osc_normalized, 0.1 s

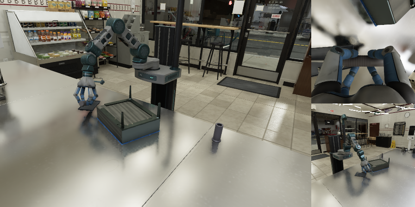R 714 -18 823, 31 17 -94, 93 -27 26, 44, tips 0 -32 156, 31 0 156, 0 31 156, -30 0 155. Base. Camera 1423 970 1358, -76 -50 -41, -57 82 5

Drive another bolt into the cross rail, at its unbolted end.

[0.000, 0.000, 0.000, 0.000, 0.000, 0.000, 0.64, 0.000, 0.000, 0.000, 0.000, 0.000, 0.000, 0.006, 0.000, -0.009, 0.000, 0.000, 0.000, 0.000, 0.000, 0.000]
